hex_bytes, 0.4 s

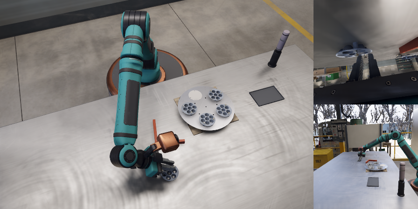R 60 1016 495, 81 58 11, -16 3 99, 14. Base. Camera 1046, 0 78 63, 100 0 0

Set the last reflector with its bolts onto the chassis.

72E7F076984A83E828D5C800800800
